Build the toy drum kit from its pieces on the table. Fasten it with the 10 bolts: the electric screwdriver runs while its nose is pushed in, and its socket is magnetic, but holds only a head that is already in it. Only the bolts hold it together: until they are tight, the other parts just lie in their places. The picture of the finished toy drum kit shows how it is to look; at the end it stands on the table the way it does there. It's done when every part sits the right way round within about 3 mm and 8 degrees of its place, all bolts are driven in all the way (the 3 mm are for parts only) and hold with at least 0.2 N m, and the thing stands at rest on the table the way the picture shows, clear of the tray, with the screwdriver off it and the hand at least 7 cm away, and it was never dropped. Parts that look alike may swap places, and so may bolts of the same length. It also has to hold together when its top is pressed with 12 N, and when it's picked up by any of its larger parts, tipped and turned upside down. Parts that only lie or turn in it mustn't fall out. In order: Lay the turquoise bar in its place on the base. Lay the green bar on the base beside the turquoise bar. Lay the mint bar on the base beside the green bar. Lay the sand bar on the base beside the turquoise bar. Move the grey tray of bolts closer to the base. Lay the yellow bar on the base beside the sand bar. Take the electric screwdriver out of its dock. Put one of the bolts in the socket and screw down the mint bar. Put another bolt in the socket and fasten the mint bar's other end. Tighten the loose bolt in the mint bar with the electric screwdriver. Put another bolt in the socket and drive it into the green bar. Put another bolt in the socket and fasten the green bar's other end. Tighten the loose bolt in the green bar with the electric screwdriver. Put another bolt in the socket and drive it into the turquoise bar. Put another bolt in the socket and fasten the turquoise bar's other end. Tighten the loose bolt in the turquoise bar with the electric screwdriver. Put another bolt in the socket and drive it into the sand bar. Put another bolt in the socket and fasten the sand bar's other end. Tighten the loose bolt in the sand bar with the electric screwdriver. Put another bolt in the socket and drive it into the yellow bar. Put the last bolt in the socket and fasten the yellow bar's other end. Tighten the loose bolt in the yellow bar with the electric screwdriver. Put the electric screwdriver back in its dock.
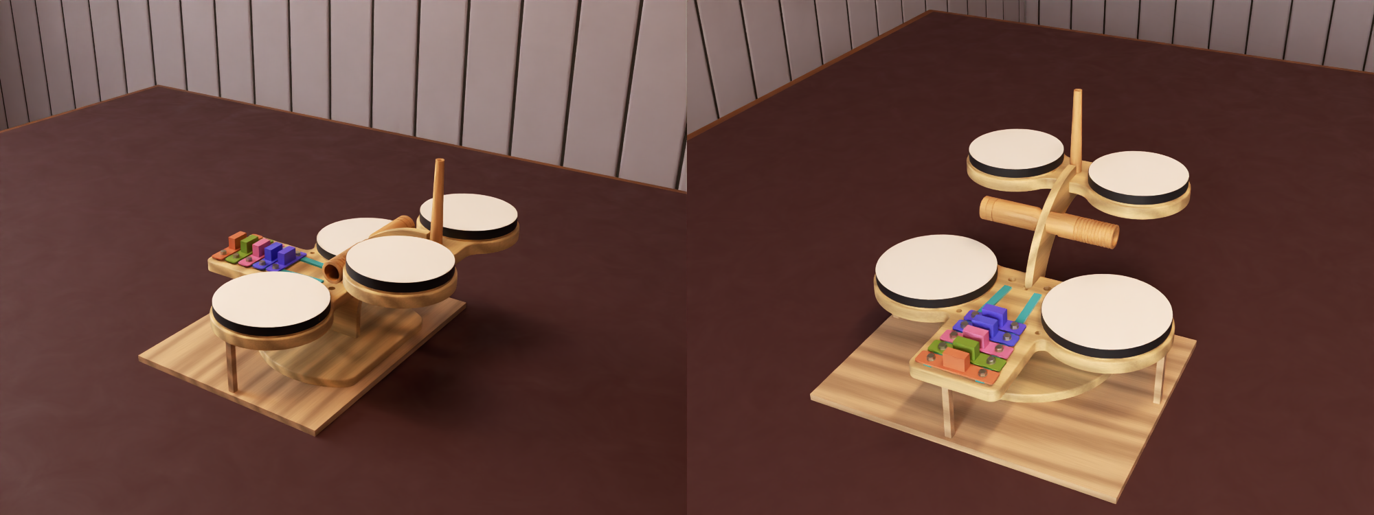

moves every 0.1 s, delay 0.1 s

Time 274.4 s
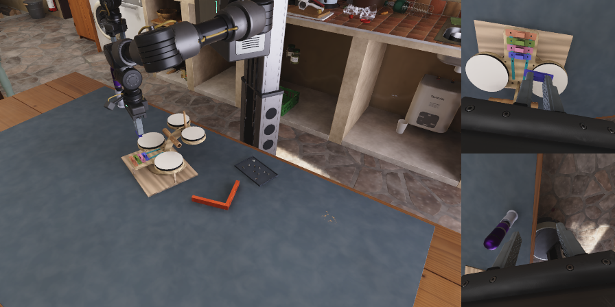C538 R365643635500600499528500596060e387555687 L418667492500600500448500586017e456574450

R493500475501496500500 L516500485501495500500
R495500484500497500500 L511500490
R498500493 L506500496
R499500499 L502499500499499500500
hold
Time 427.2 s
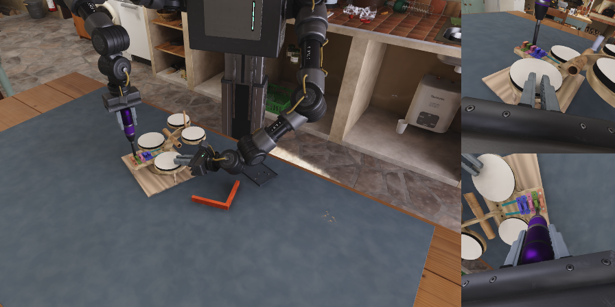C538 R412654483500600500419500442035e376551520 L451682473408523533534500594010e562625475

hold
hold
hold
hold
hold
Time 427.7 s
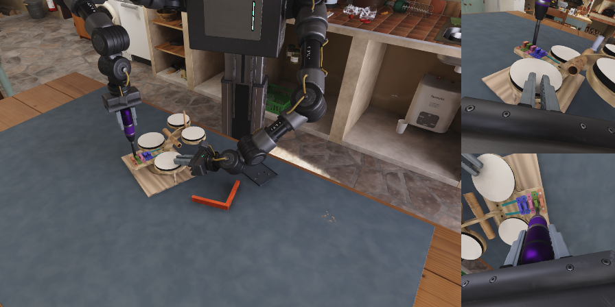C538 R412654483500600500419500442035e376551520 L451682473408523533534500594010e562625475

hold
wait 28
R500501500
R500498500
R500494500
R500491500
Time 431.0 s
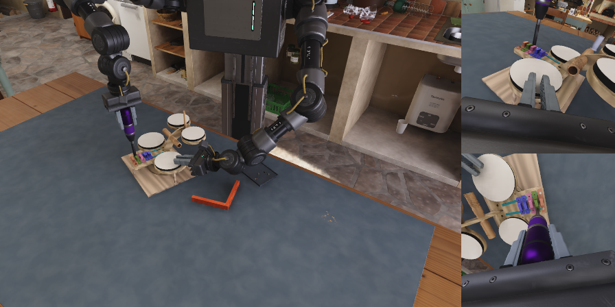C538 R412653483500600500419500442035e376551520 L451682473408523533534500594010e562625475

R500485500
R501481500
R504481499500503500500 L504499499
R509487498500509500500 L511493498
R515492496500515500500 L519488496502499497500
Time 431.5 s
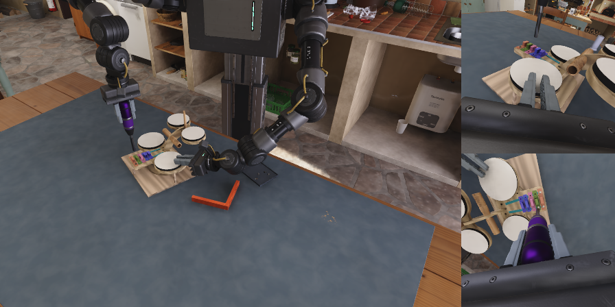C538 R412646483500600500417500444035e376547522 L452682473408523533534500594010e563625475

R519494496500519500500e511496491 L526487497506498492500
R521493496500520500500 L532493499511495484500
R522492497500520500500 L538503503516491475500
R522492497500521500500 L542510506520487469500
R521493497500521500500 L543512507521484467500
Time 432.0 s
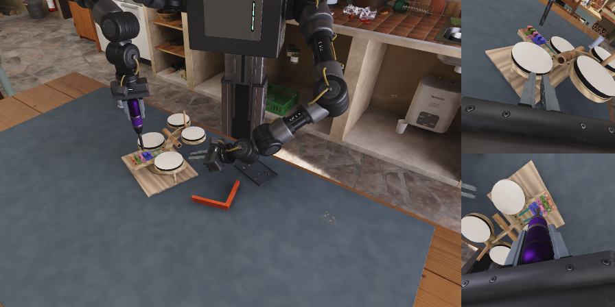C538 R423643480500600500402500478035e382545517 L469680473416545529517471594010e580614468

R521493496500521500500 L544512507520481466500
R521492496500521500500 L545511507518479467500
R521492496500521500500 L545510507516476467500
R521493496499521500500 L545510508514474468500e506480493
R521494496499521500500e516496490 L545510508512472469500
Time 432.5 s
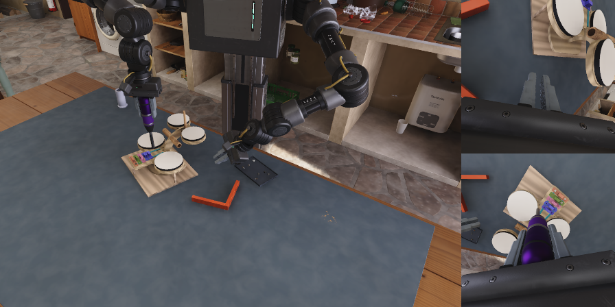C538 R434640478500600500401500515035e389545512 L492686476441578520459450576010e589603465

R521494496500521500500 L545511508509470470500
R522493496500520500500 L545510507507469471500
R521493497500521500500 L546510506504468472500
R521492496500521500500 L545508504501467473500
R521492496500521500500 L543507504499467474500
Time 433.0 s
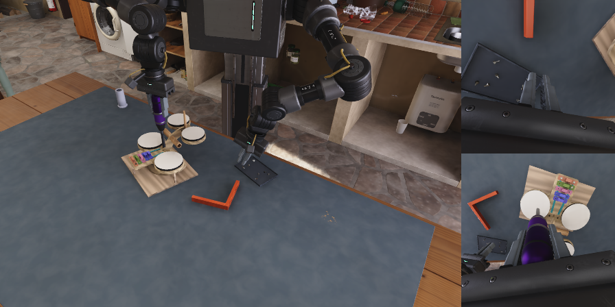C538 R444637476500600500413500550035e397544507 L515691479477597507409476533010e586598463

R520493497500520500500 L537508503498471478500e476496495
R519495498500519500500 L527514503497479485500
R516499498500516500500 L515519503498488491500
R511504499500511500500 L507520502
R506508499500506500500 L502515500
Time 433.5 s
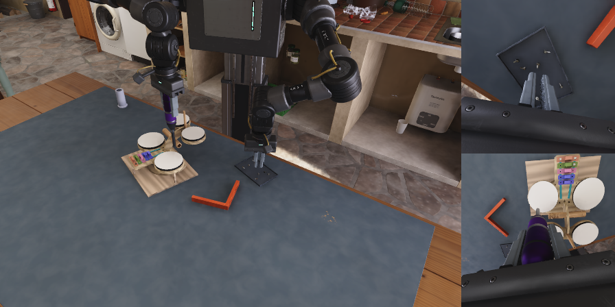C538 R452636475500600500431500572035e403544504 L527697481499600500400499503010e579599462

R503512500 L500509500
R501511500
hold
L500499501
R500499501499501500500
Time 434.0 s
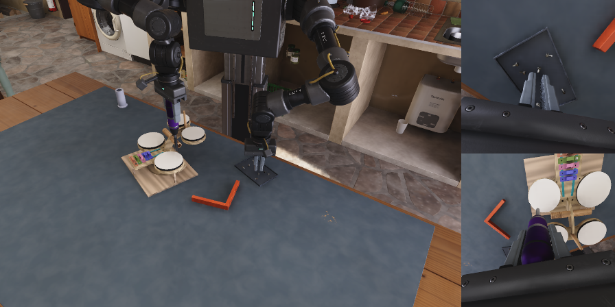C538 R454640475500600500433500574035e404548502 L527700480499600500400499503010e579602463

hold
R500499500500500500500
R500498500
hold
hold
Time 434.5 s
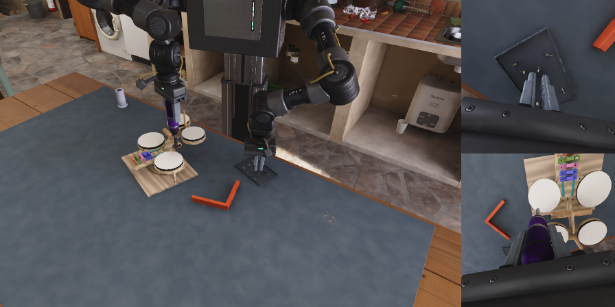C538 R454640475500600500433500575035e404548502 L527700480499600500400499503010e579602463

hold
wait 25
L500502500
L501507499
L501509498
L501509499
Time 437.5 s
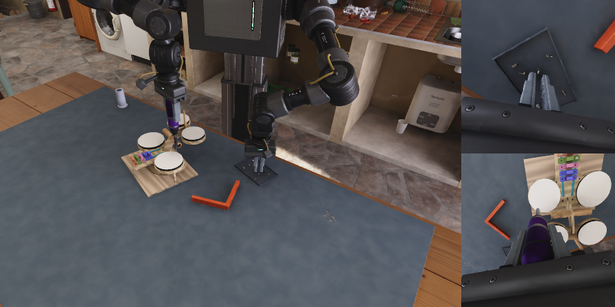C538 R453640475500600500433500575035e404548502 L527702480499600500400499503010e579603464

L501506500
hold
L500500500
L500500500499500500497
hold
hold
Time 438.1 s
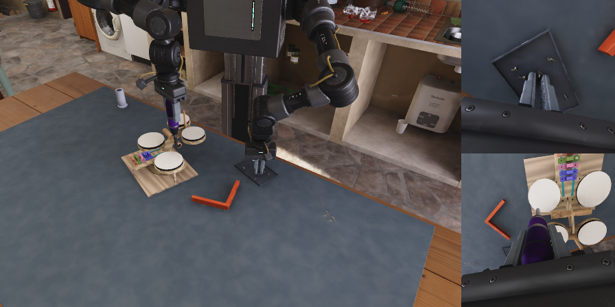C538 R454640475500600500433500575035e404548502 L527704480500600500400500503009e579604464

L499500500500500500497
hold
hold
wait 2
L500500501500500500507
hold
